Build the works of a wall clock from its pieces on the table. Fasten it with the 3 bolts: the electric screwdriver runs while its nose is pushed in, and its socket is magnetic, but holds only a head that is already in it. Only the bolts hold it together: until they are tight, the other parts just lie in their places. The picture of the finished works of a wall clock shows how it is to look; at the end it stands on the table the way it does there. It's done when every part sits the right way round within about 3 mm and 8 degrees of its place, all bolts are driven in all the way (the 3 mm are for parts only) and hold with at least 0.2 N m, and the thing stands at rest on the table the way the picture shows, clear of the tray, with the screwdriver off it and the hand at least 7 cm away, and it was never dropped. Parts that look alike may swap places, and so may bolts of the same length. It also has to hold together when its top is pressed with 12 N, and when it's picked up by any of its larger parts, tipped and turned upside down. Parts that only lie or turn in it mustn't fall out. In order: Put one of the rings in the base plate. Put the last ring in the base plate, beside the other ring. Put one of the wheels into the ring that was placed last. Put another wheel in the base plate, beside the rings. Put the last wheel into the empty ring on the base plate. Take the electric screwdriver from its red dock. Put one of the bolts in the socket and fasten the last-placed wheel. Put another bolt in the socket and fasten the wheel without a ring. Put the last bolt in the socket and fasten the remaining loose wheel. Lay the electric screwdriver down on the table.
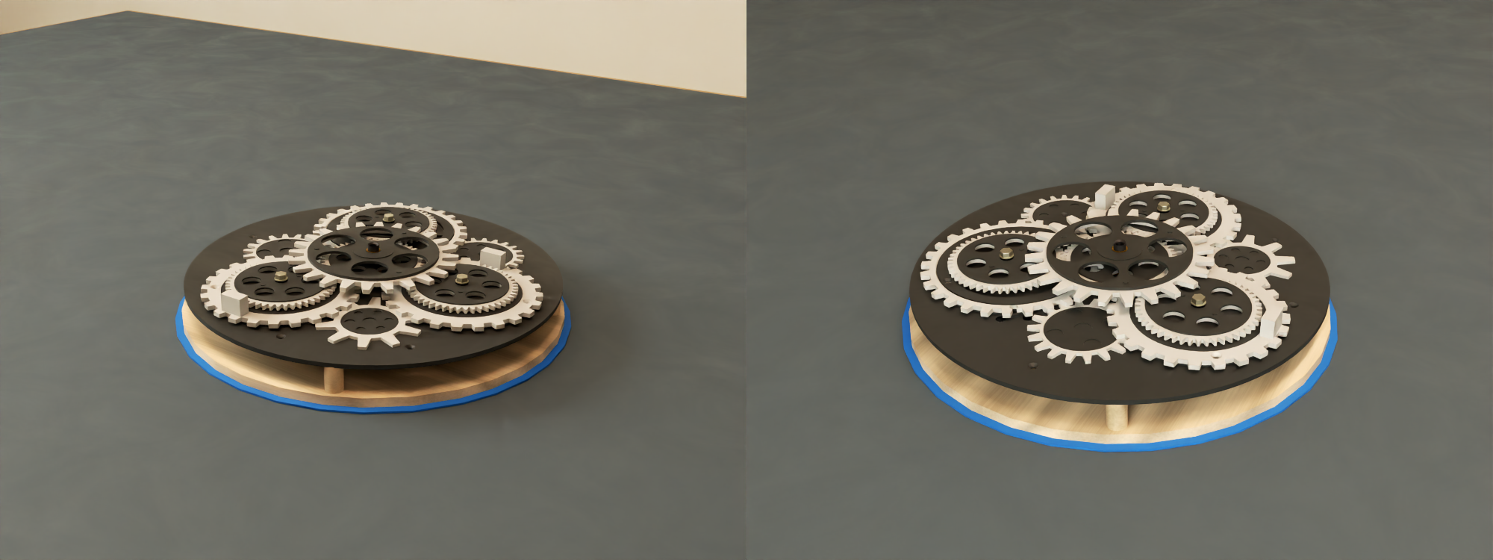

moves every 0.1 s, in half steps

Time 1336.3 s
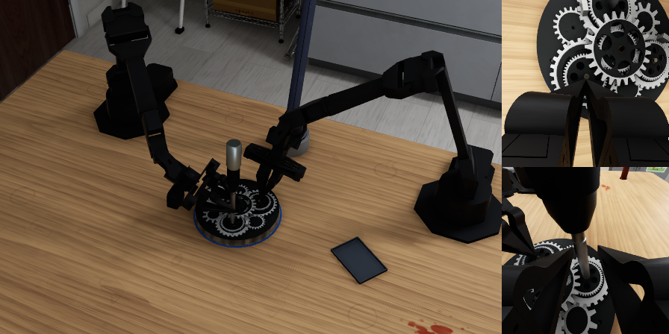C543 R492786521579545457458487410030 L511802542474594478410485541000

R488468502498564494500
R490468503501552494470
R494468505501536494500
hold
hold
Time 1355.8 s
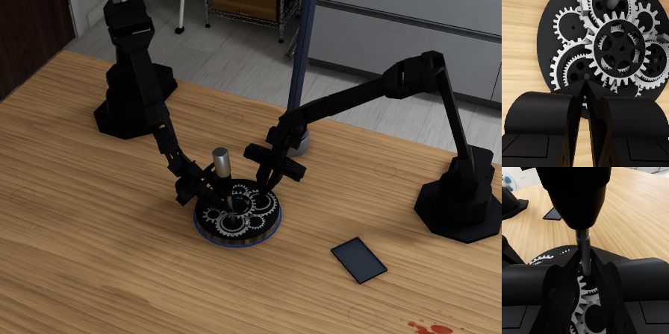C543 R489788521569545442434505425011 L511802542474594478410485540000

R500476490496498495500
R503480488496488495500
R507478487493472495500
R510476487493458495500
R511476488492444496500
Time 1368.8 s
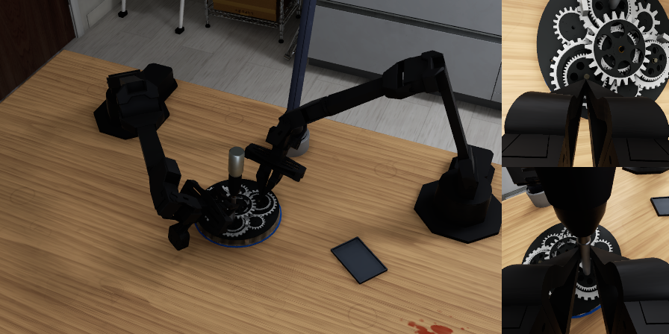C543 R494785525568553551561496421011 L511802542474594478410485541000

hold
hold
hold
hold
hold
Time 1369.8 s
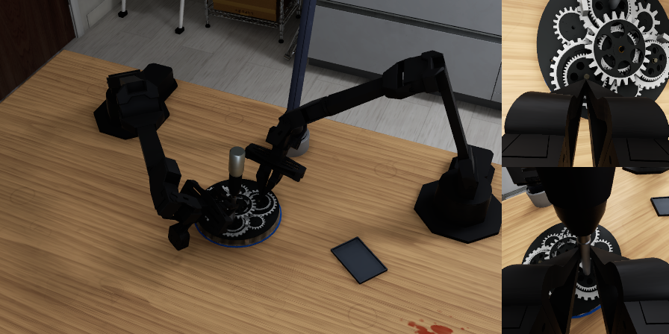C543 R494785525568553551561496421011 L511802542474594478410485541000

hold
hold
hold
hold
hold
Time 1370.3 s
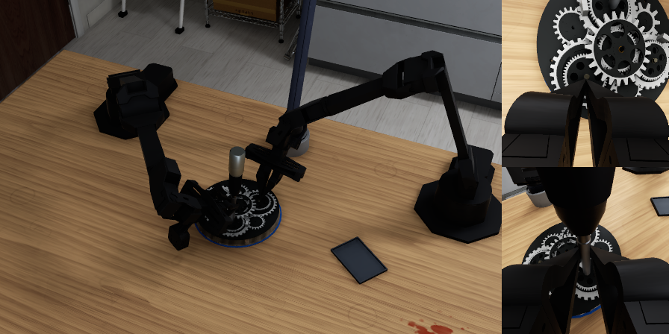C543 R494785525568553550561496421011 L511802542474594478410485541000

hold
hold
hold
hold
hold
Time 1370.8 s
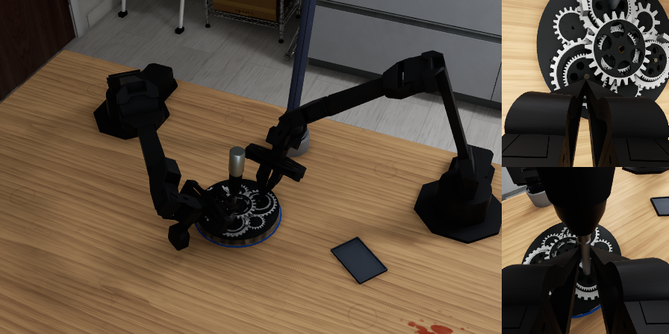C543 R494785525568553550561496421011 L511802542474594478410485541000

hold
R508480501495498497519
R507484499
R503490498494500499500
R502492496
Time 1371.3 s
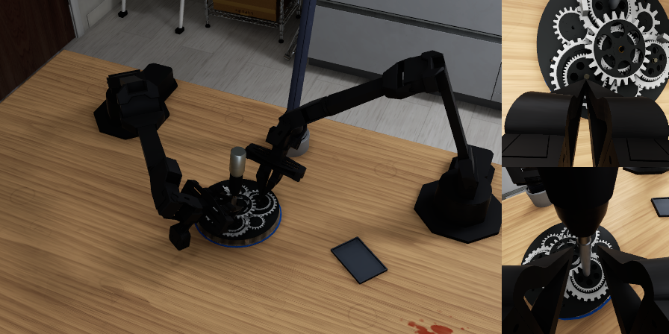C543 R494786525568553550562496421030 L511802542474594478410485541000

hold
R500478497494504499500
R500460497492508496500
R501448494491520495500
R501434489490536490500
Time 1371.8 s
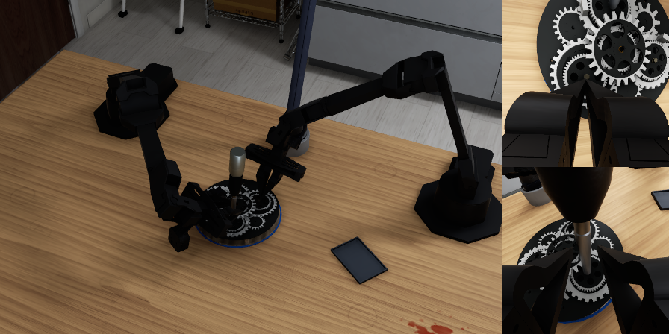C543 R494788525570553547557498418030 L511802542474594478410485541000

R500432484491554489500
R498440484493568488500
R496448485494576489500
R496450485492578493500
R494454487492580496500
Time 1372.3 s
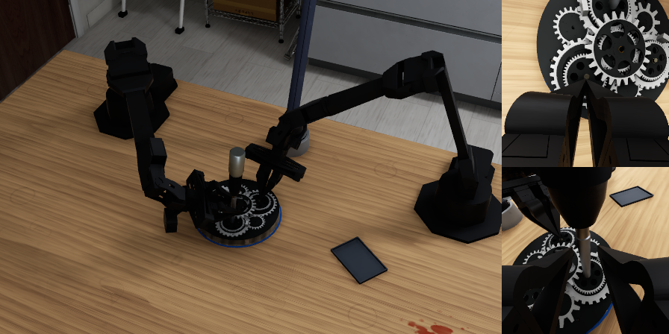C543 R494786523586550512515498401030 L511802542474594478410485541000

R493456488492580499500
R493458491492580499500
R492458493492580499500
R492460496492578499500
R492462496493578501500
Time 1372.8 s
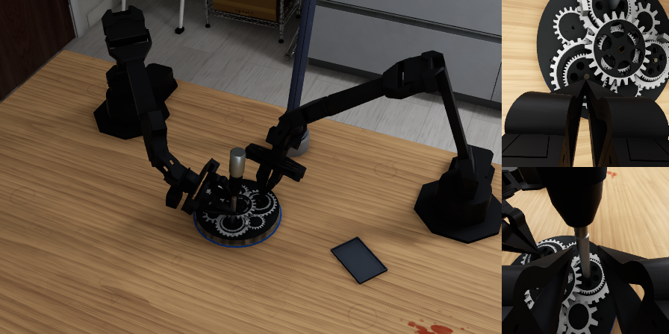C543 R492787521579551466462497408030 L511802542474594478410485541000

R490464500494570502500
R488466502496558501470
R491466505497542500500
R495466504
R498464501495512497500
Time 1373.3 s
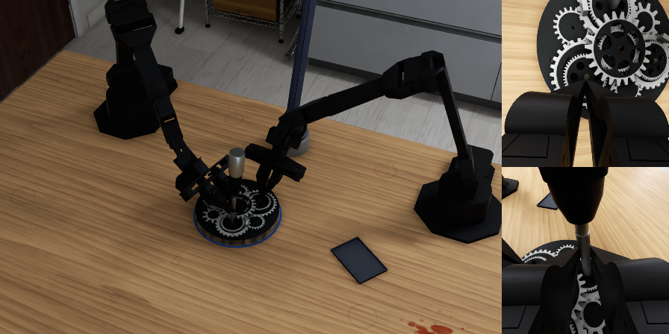C543 R490788521562554444435496424011 L511802542474594478410485541000

R502460499
hold
R504460499
R506468495495498497500
R510480490495494497500
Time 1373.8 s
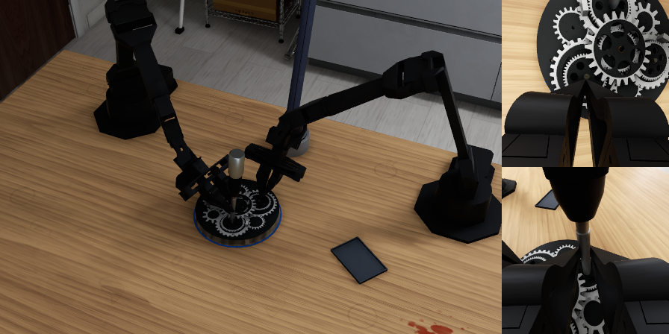C543 R490788521562555443434496425011 L511802542474594478410485541000

R513484487495484497500
R516482485493468495500
R516480488493452495500
R515478493492440496500
R513478497490434497500
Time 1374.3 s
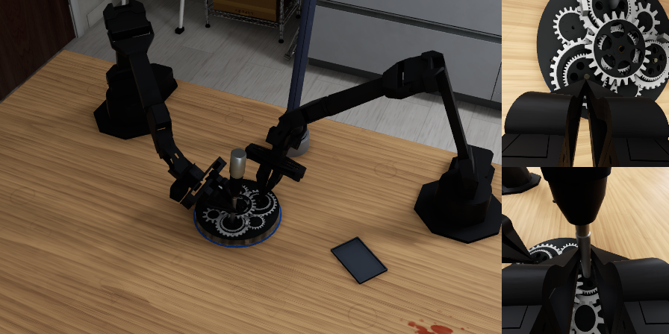C543 R492788521575553460456496411011 L511802542474594478410485541000

R513478500490430497500
R511478501490430497500
R508478501490430497500
R507478502490430497500
R505478503490428497500
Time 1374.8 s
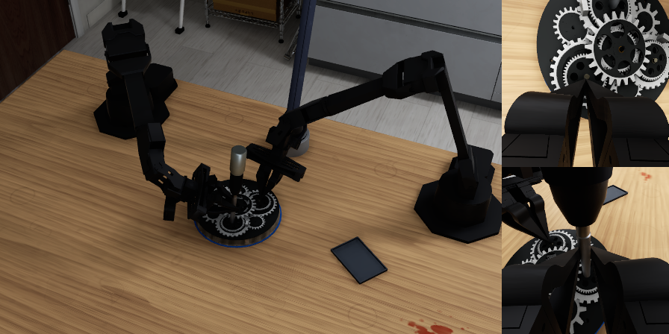C543 R493787522586552497501493400011 L511802542474594478410485541000

R507478505490428497500
R507476505489428496500
R508476507489430496500
R506476508491430495500
R506478508492440496500
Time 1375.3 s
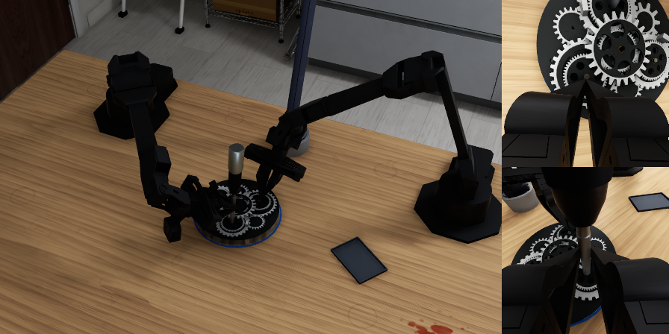C543 R493786524578552535546491412011 L511802542474594478410485541000

R505478506492452496500
R507478505492468496500
hold
hold
hold
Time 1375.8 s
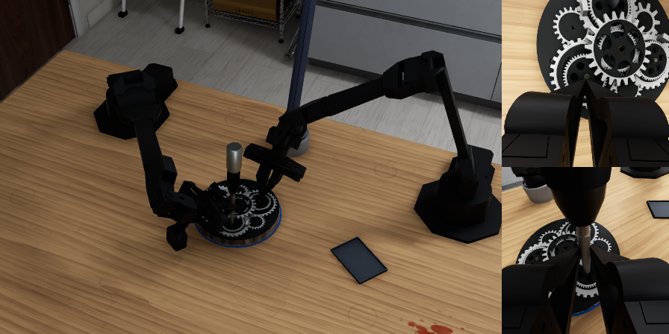C543 R493786525571553547560489421011 L511802542474594478410485541000

hold
hold
hold
hold
hold
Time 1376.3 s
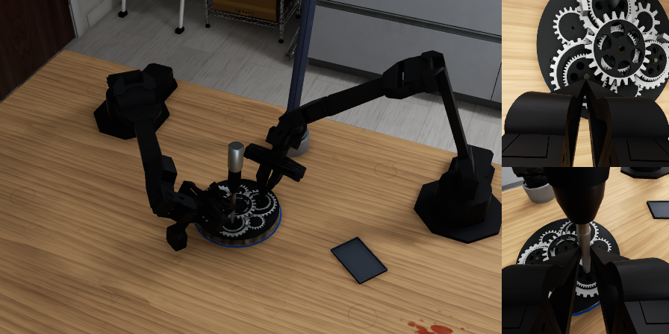C543 R492786525571553547560489421011 L511802542474594478410485541000

hold
hold
hold
hold
hold
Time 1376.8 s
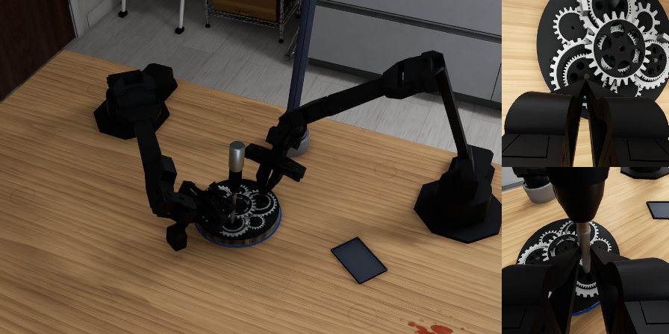C543 R492786525571552547560489421011 L511802542474594478410485541000

hold
hold
hold
hold
hold
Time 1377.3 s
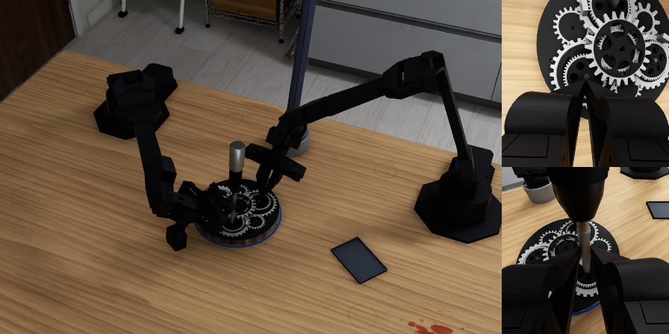C543 R492786525571552547560489421011 L511802542474594478410485541000

hold
hold
hold
hold
hold
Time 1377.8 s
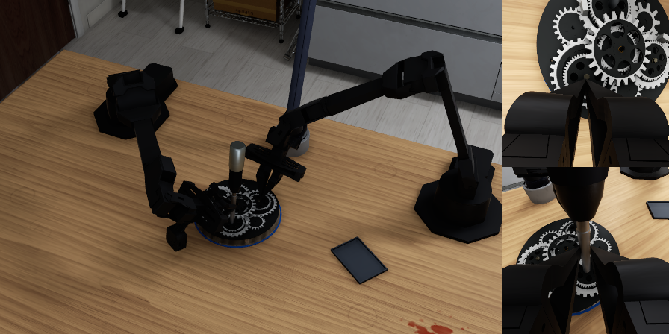C543 R492786524571552547560489421011 L511802542474594478410485541000

hold
hold
hold
hold
hold
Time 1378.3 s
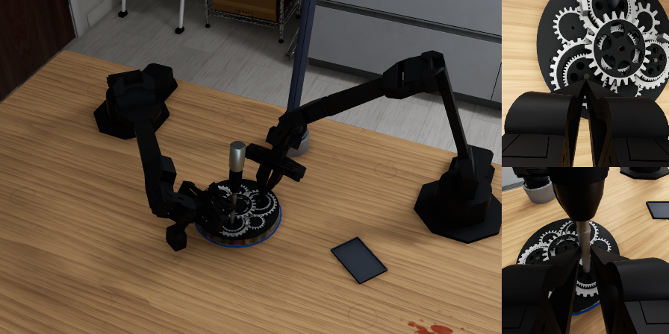C543 R492786524571552547560489421011 L511802542474594478410485541000

hold
hold
hold
hold
hold
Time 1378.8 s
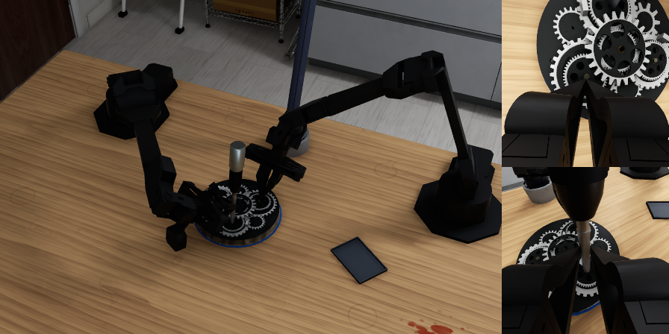C543 R492786524571552547560489421011 L511802542474594478410485541000

hold
hold
hold
hold
hold
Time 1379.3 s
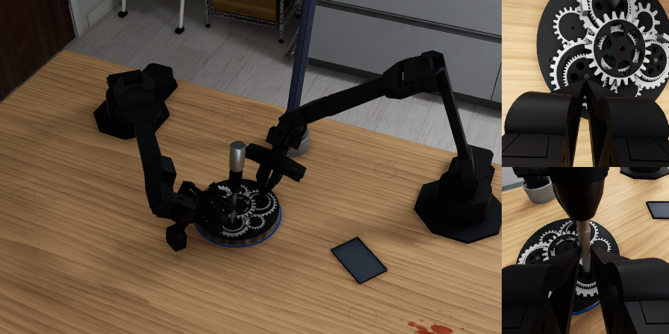C543 R492786524571552547560489421011 L511802542474594478410485541000

hold
hold
hold
hold
hold
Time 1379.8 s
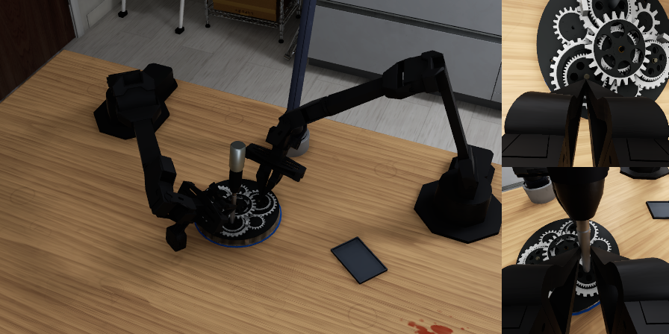C543 R492786524571552547560489421011 L511802542474594478410485541000

R514482504496496498519
R508488501494498499500
R506494498494500502500
R498496494
R498490494
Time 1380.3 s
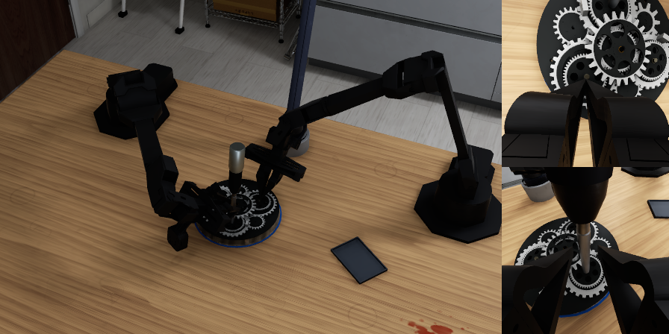C543 R493787525570554546561489421030 L511802542474594478410485541000

R498472494493506498500
R498454494491512495500
R498446491491528492500
R501430489488546489500
R503428488488562489500
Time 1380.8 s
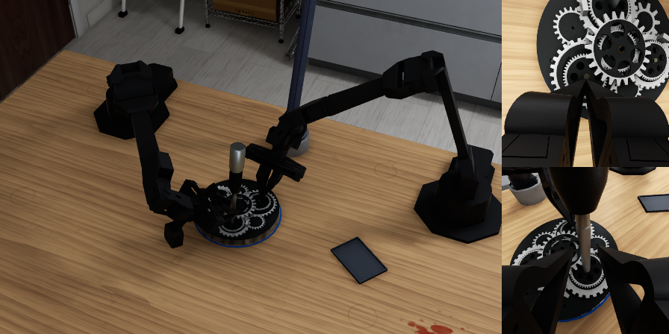C543 R493787524577552536547489413030 L511802542474594478410485541000

R503436488490572490500
R503444490491578492500
R500448490491580492500
R497454493491580492500
R497458493491580492500
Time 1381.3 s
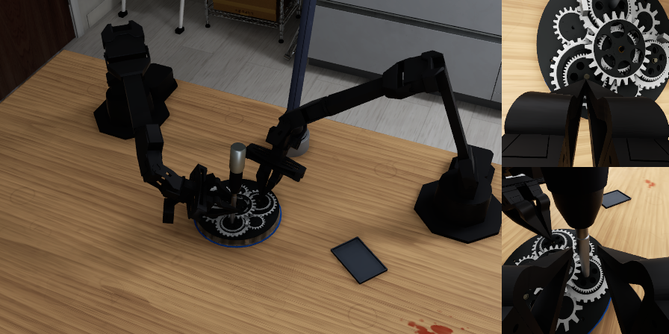C543 R493786522586550496503489401030 L511802542474594478410485541000

R495460494492580493500
R492462493492580493500
R489464496493576495500
R489466499495572494500
R488468502496562495500
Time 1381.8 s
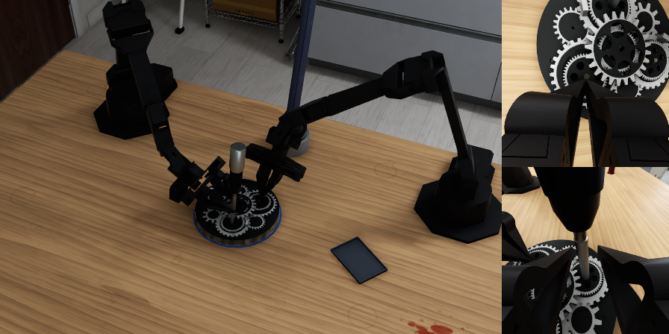C543 R492786521574548453453488413030 L511802542474594478410485541000

R489468506498548497470
R492468506498532497500
R495464504496518495500
R498462501496510495500
hold
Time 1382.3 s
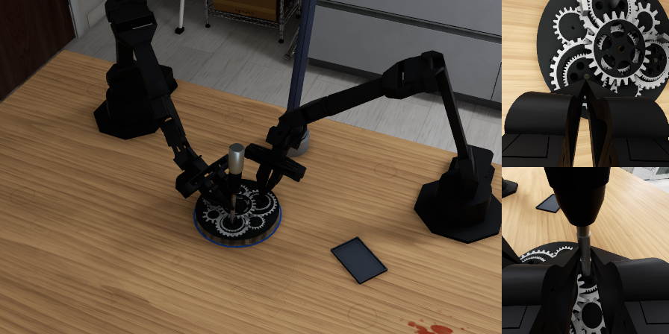C543 R490788522561550439434489425011 L511802542474594478410485541000

hold
hold
R503458495492500493500
R505460491492496493500
R507470489492488493500
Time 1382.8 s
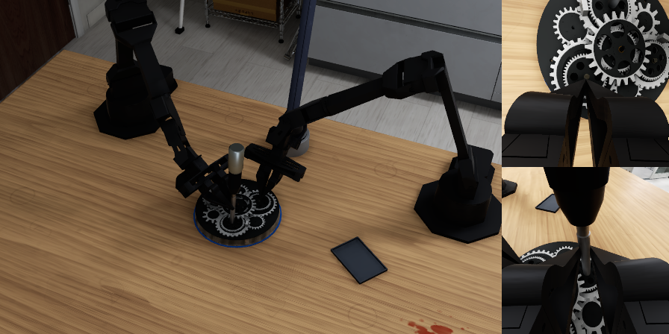C543 R490787522562550439435489425011 L511802542474594478410485541000

R508478488493476495500
R513480487492460493500
R514478489492448496500
R512478493490438497500
R512478496490432497500
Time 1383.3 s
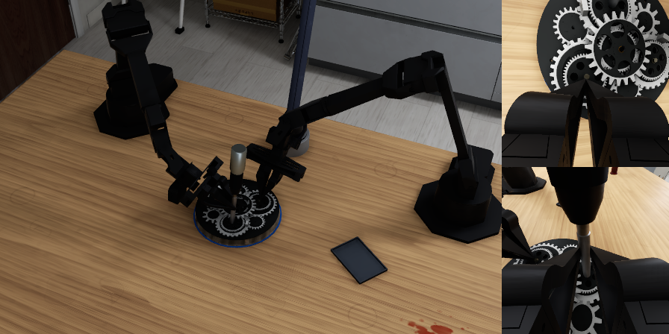C543 R491787522577548458459488410011 L511802542474594478410485541000

R512478498490428497500
R513478500490428497500
R510478500490428497500
R508476501490430497500
R507476502490430497500
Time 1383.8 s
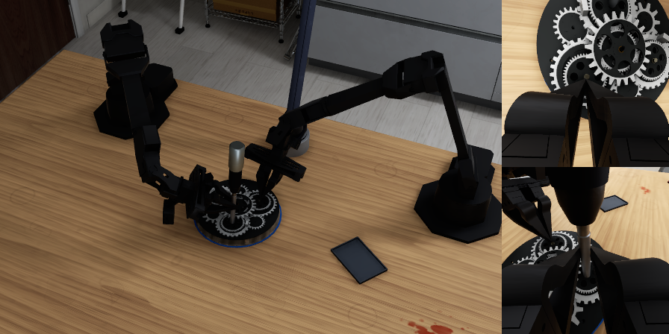C543 R493786523588547498505486401011 L511802542474594478410485541000

R505476503490430497500
R505474503490428497500
R507474505492430496500
R504474505492436496500
R504474505492446496500
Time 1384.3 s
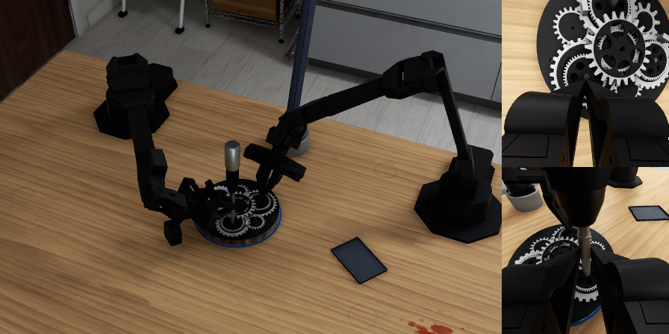C543 R493785524580547536548483414011 L511802542474594478410485541000

R504474505492462496500
R504474502493476495500
hold
hold
hold
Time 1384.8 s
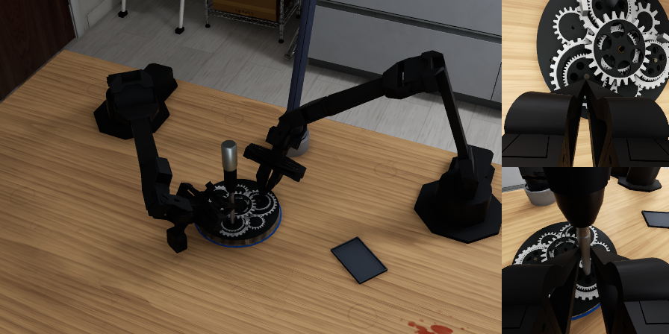C543 R492785525575547546559482421011 L511802542474594478410485541000

hold
hold
hold
hold
hold
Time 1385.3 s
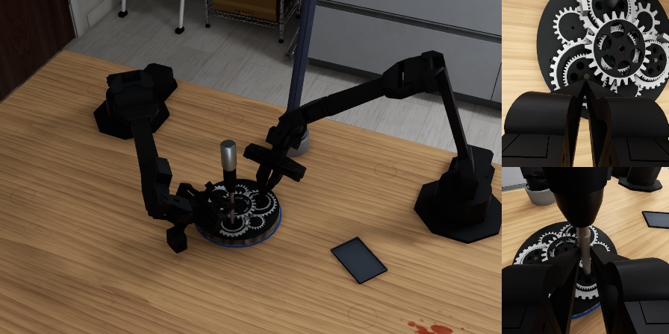C543 R492785525575547546560482422011 L511802542474594478410485541000

hold
hold
hold
hold
hold
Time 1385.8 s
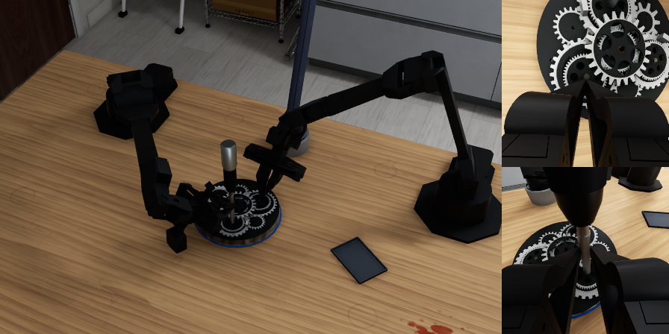C543 R492785525575547546560482422011 L511802542474594478410485541000

hold
hold
hold
hold
hold
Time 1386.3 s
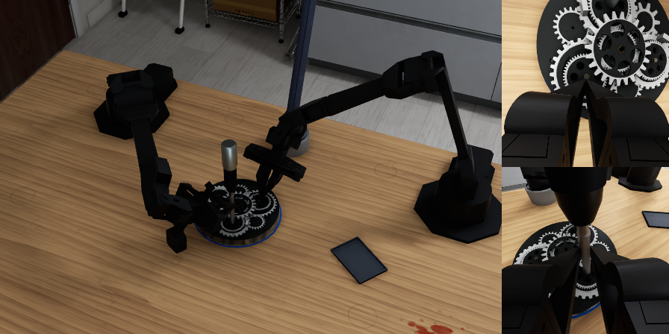C543 R492785525575547546560482422011 L511802542474594478410485541000

hold
hold
hold
hold
hold
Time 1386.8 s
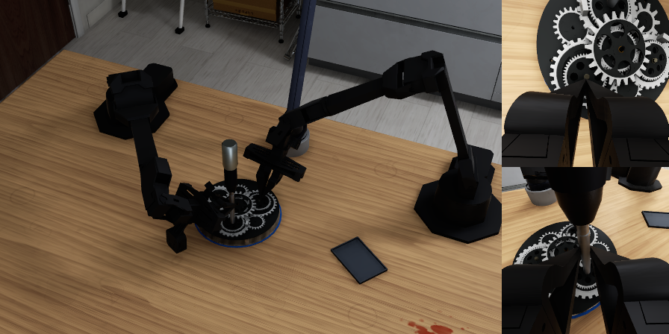C543 R492785525575547546559482422011 L511802542474594478410485541000

hold
hold
hold
hold
hold
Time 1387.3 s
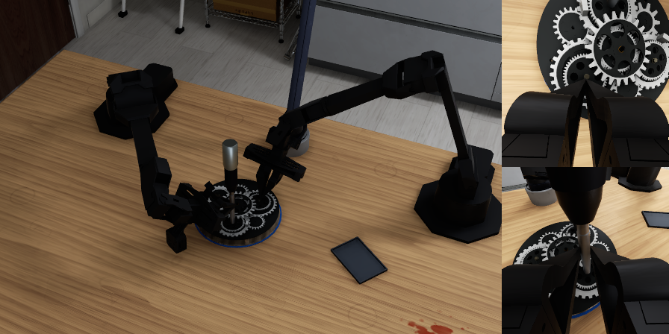C543 R492785525575547546559482422011 L511802542474594478410485541000

hold
hold
hold
hold
hold
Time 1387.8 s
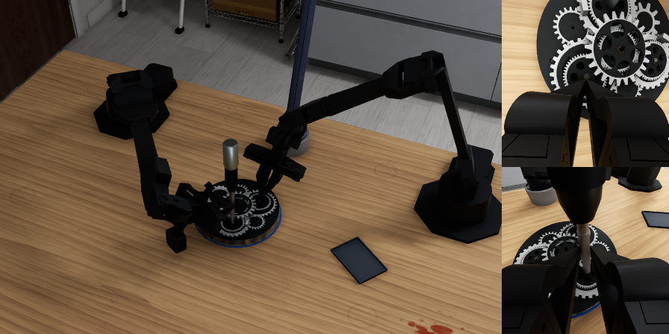C543 R492785525575547546559482422011 L511802542474594478410485541000

hold
hold
hold
hold
hold
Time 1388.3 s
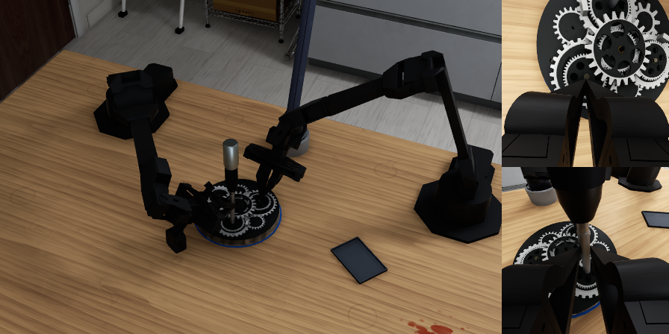C543 R492785525575547546559482422011 L511802542474594478410485541000

hold
hold
hold
hold
hold
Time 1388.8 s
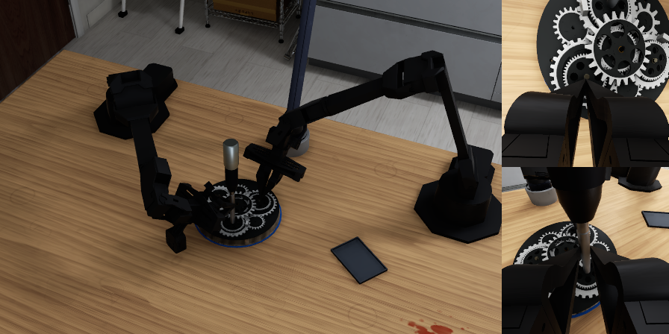C543 R492785525575547546559482422011 L511802542474594478410485541000

hold
hold
R511480501496498498519
R510486500
R509492498494500499500
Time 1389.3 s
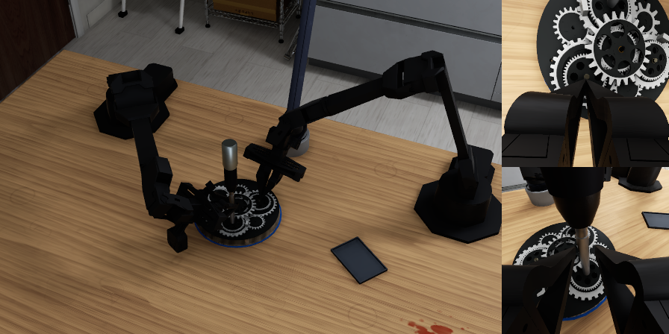C543 R492785525575547546560482422023 L511802542474594478410485541000

hold
R502488496494502499500
R500470500493506498500
R500456500492514496500
R500446497491532495500
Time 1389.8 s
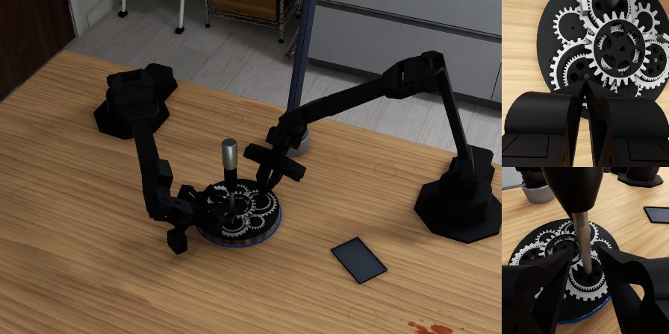C543 R492788525576548544557484419030 L511802542474594478410485541000

R501432489490550490500
R502436486491566489500
R499444486494574489500
R498450488495578491500
R497452490495578491500
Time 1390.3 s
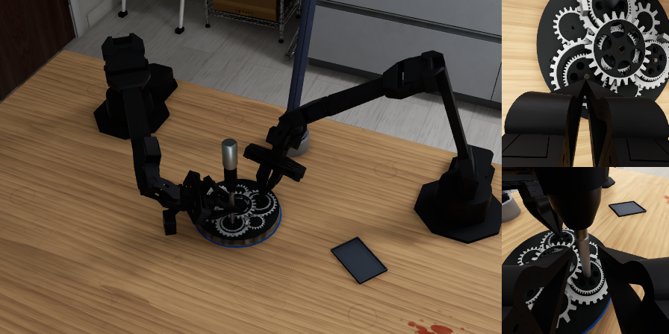C543 R493786524589544512521483404030 L511802542474594478410485541000

R494456489497580490500
R495458491497580490500
R492462493498580491500
R491464495499578493500
R490466497501576492500
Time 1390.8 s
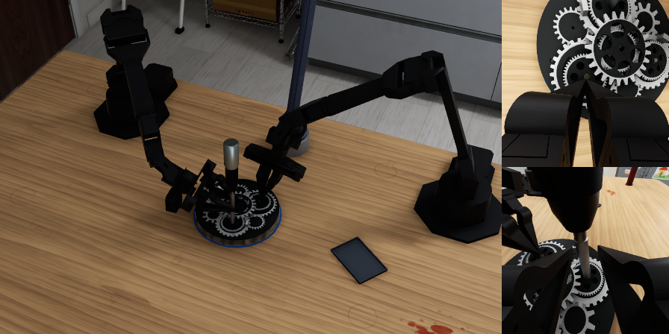C543 R491786522582541461464487408030 L511802542474594478410485541000

R490468500501570492500
R490470503502560493500
R491472505501546494470
R493468503501530494500
hold
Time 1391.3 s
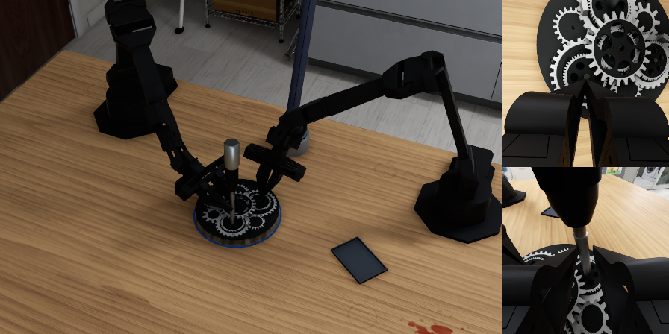C543 R490788522566543438435491425014 L511802542474594478410485541000

hold
R502460499493504495500
hold
hold
R503460495492498493500
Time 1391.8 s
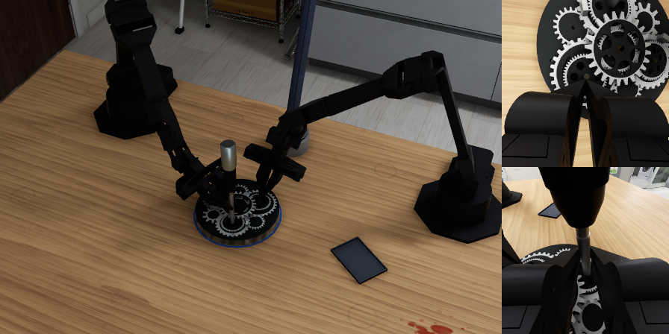C543 R489788522564543437433491426011 L511802542474594478410485541000

R507462492492494493500
R507470489495484494500
R508476488495474494500
R511476488494458492500
R513474490491446495500
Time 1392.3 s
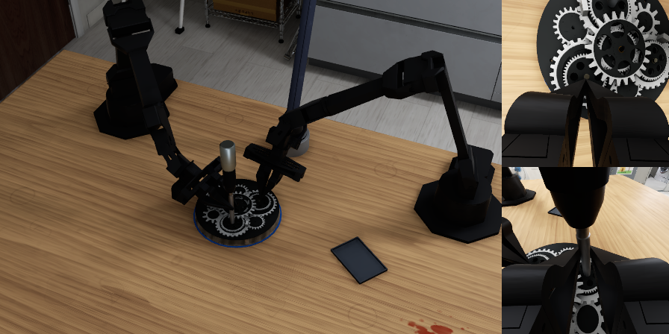C543 R490787522574542447446490417011 L511802542474594478410485541000

R514474492491438495500
R512474496492432496500
R510474497492430496500
R510474500493430498500
R508474501493430498500
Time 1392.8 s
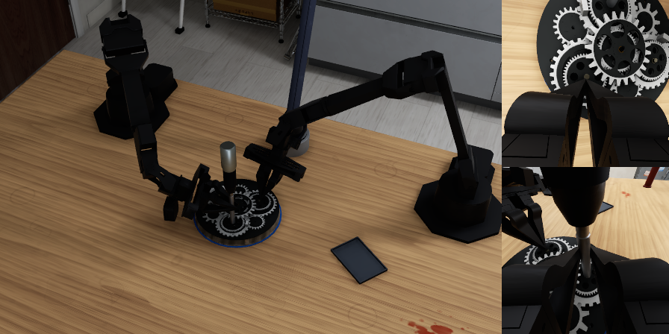C543 R492786522589540480483488402011 L511802542474594478410485541000

R506474501493430498500
R504472502492430496500
R502472503493430495500
R502470503493430495500
R501470504495432497500
